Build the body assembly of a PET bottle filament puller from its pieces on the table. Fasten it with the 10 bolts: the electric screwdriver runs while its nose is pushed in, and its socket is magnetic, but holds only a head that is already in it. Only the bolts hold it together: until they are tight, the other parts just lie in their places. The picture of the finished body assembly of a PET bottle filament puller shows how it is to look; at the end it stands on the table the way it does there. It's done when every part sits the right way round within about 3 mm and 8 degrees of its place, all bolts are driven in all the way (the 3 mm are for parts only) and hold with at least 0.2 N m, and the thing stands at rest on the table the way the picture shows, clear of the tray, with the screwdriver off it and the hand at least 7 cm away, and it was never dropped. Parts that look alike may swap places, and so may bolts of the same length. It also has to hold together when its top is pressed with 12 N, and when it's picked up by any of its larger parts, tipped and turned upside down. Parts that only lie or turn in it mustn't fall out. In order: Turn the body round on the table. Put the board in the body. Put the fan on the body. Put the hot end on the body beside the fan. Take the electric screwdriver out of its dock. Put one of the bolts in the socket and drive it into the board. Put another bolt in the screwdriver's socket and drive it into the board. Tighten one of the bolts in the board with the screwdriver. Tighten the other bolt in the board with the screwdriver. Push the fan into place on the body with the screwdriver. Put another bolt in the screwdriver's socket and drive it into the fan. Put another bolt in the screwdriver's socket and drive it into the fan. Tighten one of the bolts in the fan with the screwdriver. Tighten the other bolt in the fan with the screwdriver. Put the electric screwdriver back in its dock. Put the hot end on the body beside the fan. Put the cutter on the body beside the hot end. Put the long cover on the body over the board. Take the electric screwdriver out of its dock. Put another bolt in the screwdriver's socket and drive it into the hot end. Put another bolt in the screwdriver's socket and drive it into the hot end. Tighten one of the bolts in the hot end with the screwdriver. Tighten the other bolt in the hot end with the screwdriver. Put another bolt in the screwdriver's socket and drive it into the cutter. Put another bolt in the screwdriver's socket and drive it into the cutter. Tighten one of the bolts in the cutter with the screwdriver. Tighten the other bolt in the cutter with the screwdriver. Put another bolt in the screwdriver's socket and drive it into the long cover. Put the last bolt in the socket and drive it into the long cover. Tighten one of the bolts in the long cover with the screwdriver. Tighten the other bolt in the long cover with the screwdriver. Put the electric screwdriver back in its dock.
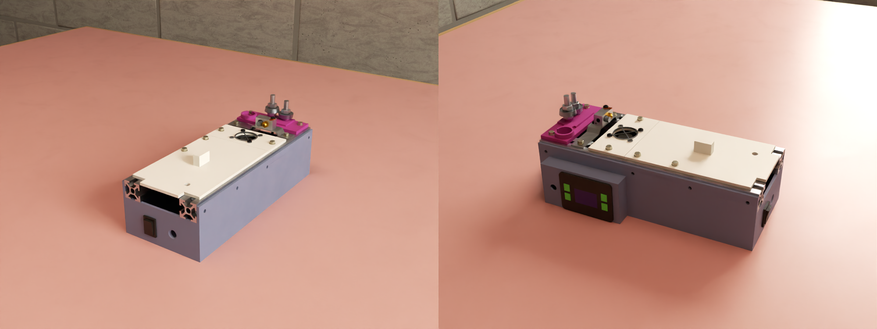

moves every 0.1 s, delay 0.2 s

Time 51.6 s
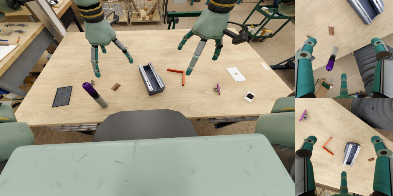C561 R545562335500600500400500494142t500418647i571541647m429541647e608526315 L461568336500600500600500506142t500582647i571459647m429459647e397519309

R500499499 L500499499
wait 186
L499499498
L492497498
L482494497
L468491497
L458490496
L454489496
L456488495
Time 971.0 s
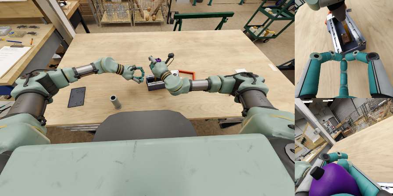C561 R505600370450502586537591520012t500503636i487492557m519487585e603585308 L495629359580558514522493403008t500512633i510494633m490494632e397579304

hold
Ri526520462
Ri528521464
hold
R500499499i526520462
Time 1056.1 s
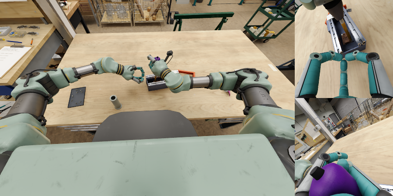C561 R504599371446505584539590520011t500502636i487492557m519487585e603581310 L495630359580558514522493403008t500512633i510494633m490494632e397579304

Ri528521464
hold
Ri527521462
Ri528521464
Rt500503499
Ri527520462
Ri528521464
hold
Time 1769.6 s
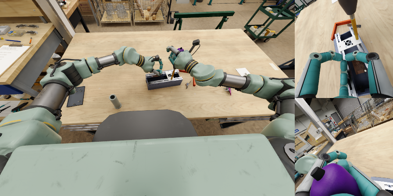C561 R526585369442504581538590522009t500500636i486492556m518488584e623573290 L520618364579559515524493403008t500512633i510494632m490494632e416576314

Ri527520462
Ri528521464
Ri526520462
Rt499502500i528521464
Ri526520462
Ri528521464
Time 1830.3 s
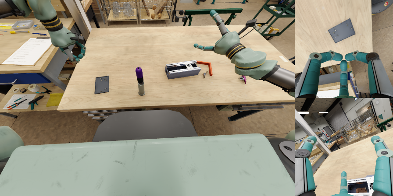C561 R577563381465496593542589519142t500418646i571541646m429541647e640560269 L411587357500600500528500404008t500512633i510494632m490494632e380524294

B505471500
B505464500
B506458500
B507453500
R501499498 B507448500
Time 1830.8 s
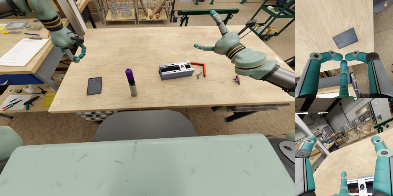C561 R578564380464497593542589520142t500418646i571541646m429541647e640560268 L412587355500600500529500404008t500512633i510494632m490494632e380525290

B508444500
B509440500
B509436500
B510433500
B510431500
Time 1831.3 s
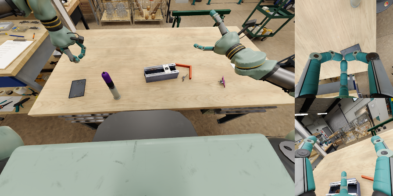C561 R581565381464496593542589520142t500418646i571541646m429541647e643561270 L415588356500600500529500404008t500512633i510494632m490494632e382526292

B510430500
B510430500
B510430500
B510431500
B510432500
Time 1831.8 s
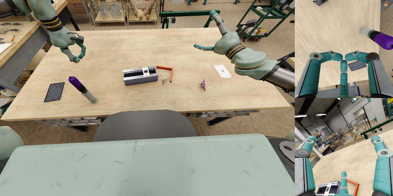C561 R580564379464496593542589520142t500418646i571541646m429541647e640560267 L414587354500600500529500404008t500512633i510494632m490494632e379524290

B510434500
B509437500
B509441500
B508445500
B507450500
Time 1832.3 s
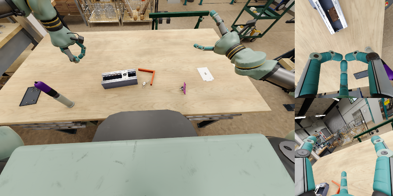C561 R577563382465496594542589519142t500418646i571541646m429541647e635558269 L410585359500600500527500404008t500512633i510494632m490494632e375523295

B506455500
B506461500
B505467500
B504474500
B503480500
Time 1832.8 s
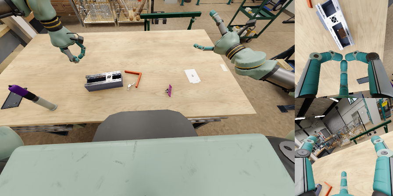C561 R580568384464496593542589520142t500418646i571541646m429541647e642564273 L414590360500600500528500404008t500512633i510494632m490494632e381528296

B502487500
hold
hold
hold
hold
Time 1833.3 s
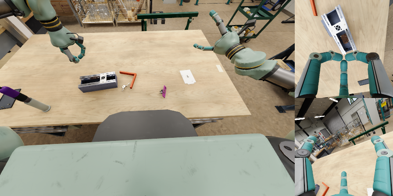C561 R579563379465496594542589519142t500418646i571541646m429541647e641559268 L413586357499600500527500404008t500512633i510494632m490494632e380524293

hold
hold
hold
hold
hold
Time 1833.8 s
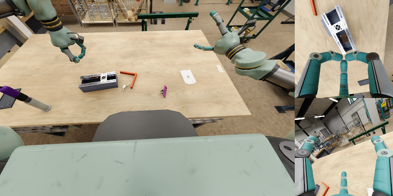C560 R578562379464496593542589519142t500418646i571541646m429541647e641558268 L412585355500600500528500404008t500512633i510494632m490494632e380523291

hold
hold
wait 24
Lt500503503i503499503m498498503
Lt500518512i515491512m485491512
Lt500538516i537479517m463478517
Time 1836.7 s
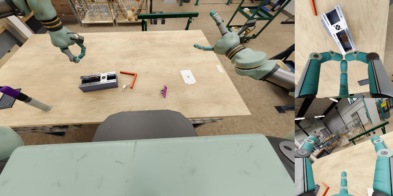C560 R577562379464496593542589519142t500418646i571541646m429541647e641558268 L411585355500600500528500404008t500512633i510494633m489494632e380523291

Lt500557511i550471512m450471512
Lt500549503i546474503m454474503
Lt500534497i529483496
Lt500515497i513492496m487493496
hold
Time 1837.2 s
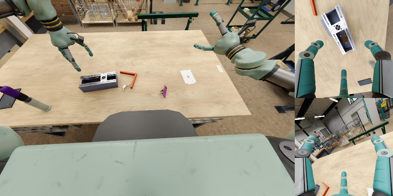C560 R577562379464496593542589519142t500418646i571541646m429541647e641558268 L411585355500600500528500404129t500572649i563464649m437463649e380523291

Lm498499499
hold
hold
hold
hold
hold
